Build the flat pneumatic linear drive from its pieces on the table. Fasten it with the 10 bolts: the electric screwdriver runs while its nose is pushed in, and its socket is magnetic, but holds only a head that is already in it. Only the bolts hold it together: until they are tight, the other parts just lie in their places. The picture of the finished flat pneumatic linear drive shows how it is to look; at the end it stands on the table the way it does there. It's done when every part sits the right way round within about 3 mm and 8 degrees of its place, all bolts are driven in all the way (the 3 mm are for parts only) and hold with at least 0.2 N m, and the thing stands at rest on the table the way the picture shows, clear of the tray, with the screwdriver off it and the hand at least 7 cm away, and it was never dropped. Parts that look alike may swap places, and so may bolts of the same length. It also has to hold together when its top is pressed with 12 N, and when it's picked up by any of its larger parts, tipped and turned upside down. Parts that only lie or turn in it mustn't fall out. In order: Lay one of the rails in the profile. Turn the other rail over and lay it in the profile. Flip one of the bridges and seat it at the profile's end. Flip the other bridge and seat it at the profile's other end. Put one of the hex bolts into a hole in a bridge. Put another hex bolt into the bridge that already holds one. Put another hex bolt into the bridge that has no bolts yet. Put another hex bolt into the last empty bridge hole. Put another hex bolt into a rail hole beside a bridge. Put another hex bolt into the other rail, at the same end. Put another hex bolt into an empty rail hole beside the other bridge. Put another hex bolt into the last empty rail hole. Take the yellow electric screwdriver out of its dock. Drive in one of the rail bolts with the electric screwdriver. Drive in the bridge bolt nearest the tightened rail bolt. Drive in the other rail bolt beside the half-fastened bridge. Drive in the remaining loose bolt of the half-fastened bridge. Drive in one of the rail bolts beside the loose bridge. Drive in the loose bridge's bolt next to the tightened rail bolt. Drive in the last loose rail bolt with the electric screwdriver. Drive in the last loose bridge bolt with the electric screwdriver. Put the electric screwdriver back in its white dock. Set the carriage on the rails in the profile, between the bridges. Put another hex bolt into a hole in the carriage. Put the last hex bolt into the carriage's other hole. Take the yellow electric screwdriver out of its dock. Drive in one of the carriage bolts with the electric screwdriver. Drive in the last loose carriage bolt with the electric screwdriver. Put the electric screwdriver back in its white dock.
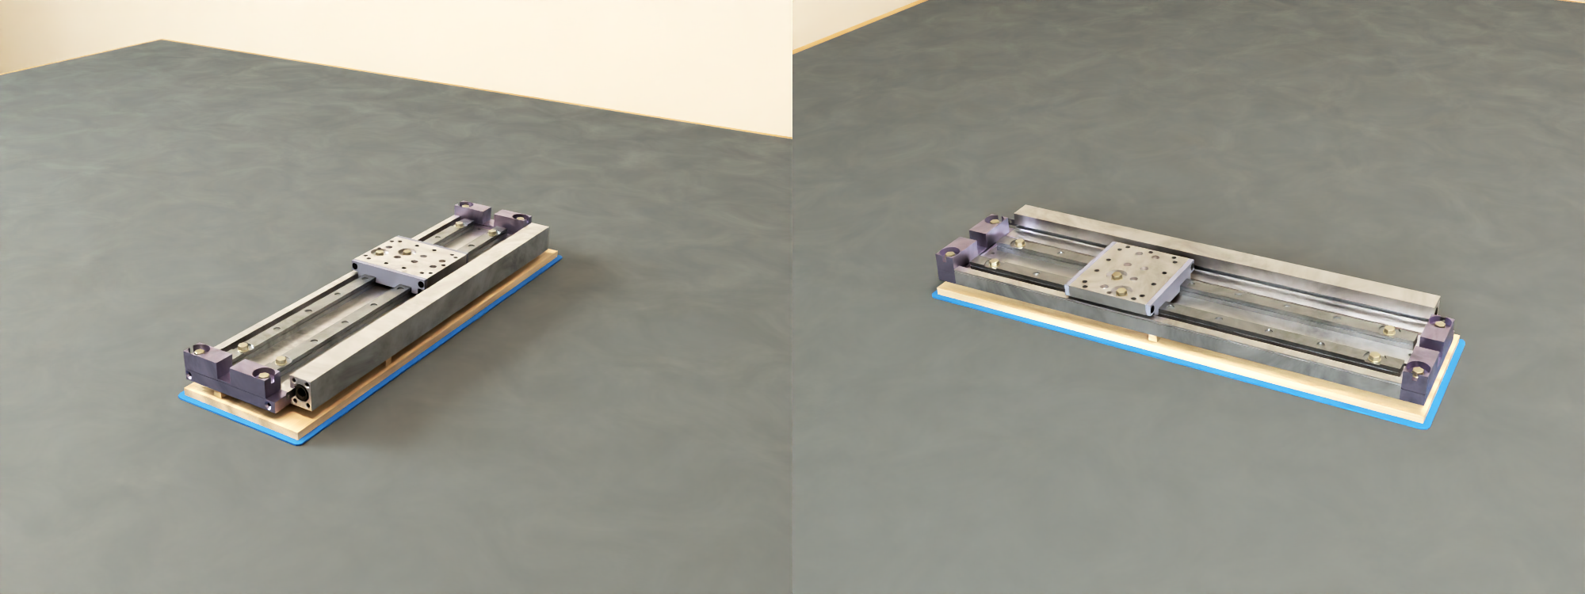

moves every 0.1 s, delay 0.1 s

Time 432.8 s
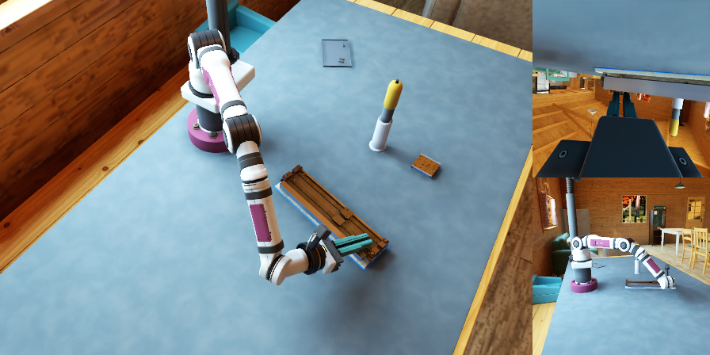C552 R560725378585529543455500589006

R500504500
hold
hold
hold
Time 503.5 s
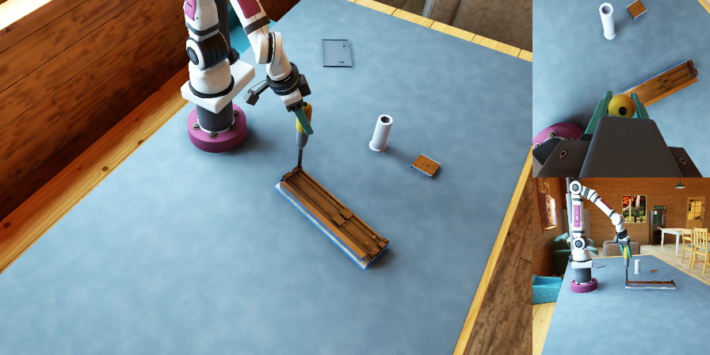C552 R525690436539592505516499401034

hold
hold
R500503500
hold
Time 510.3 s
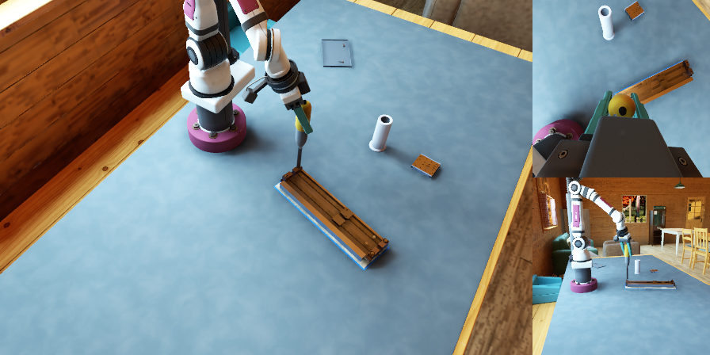C552 R524686433539592505517499401034

R494502479
R496505484
R498506491
R499506497
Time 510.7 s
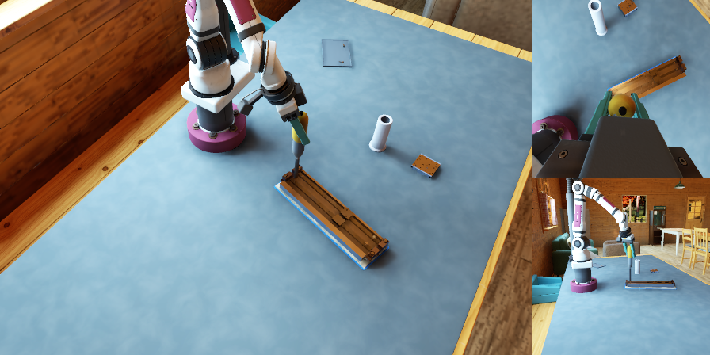C552 R522687425539592505517499401034

R499505500
R500504500
R500502500
R500503500
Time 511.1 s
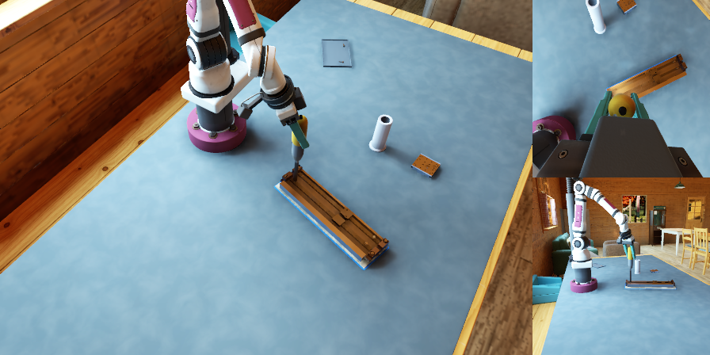C552 R522689425539592505516499401034

R500503500
R500503500
hold
R500503500
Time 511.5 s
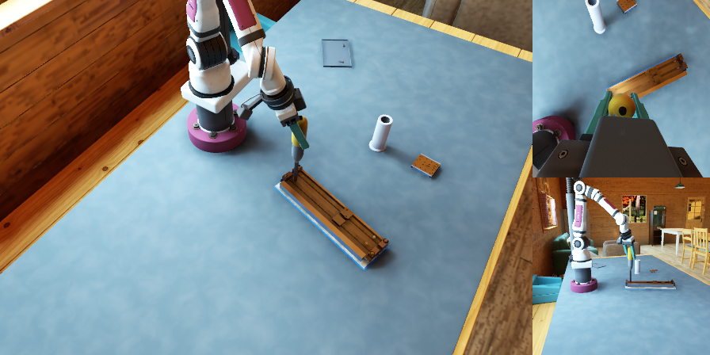C552 R522690425539592505516499401034

R500503501
R500503500
hold
R500503500
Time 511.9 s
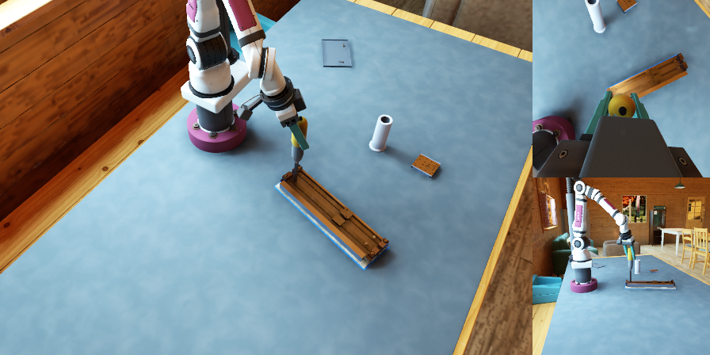C552 R522690425538592505516499401034

hold
hold
R500503500
hold
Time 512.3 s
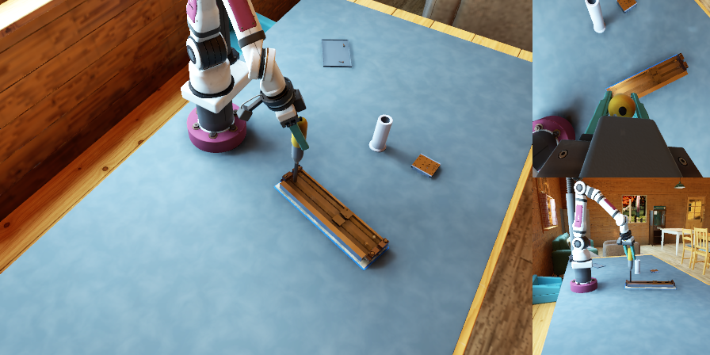C552 R522691425538592505516499401034

R500503501
hold
R500503500
hold
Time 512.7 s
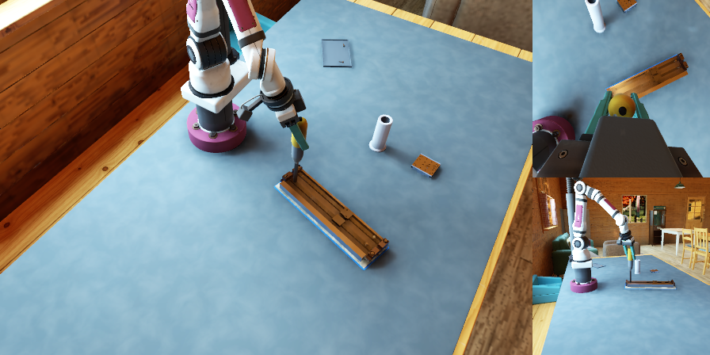C552 R521691425539592505516499401034

hold
hold
hold
hold
